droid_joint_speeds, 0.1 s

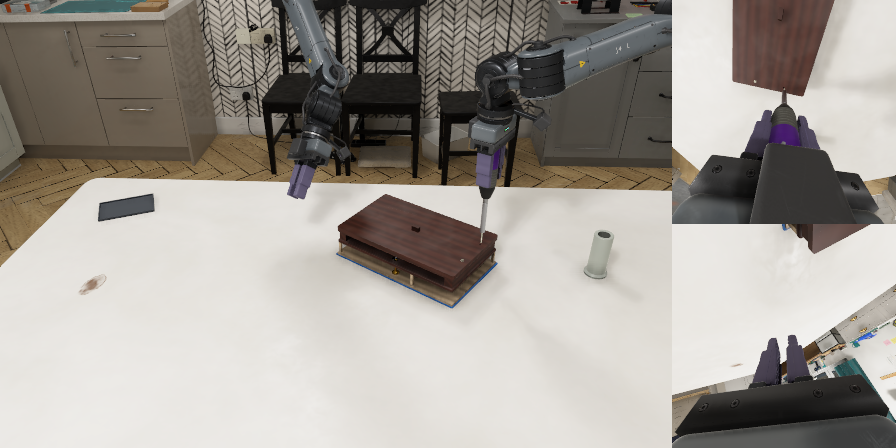R joints -17 43 -61 90 38 -17 69, 259 -266 158, 70 6 -71, 22 93 29, 14. L joints -19 32 -39 117 -54 -77 4, 149 137 246, 0 0 -100, -99 12 0, 35. Torso joints 748. Base. Camera 1175 450 812, -70 -47 -54, -53 85 -5

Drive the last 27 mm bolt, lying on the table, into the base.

[-0.04, -0.04, 0.05, 0.01, -0.01, -0.10, 0.11, 0.86, 0.04, 0.01, -0.06, -0.03, 0.05, 0.02, 0.00, 0.73, 0.000, 0.000, 0.000, 0.00]
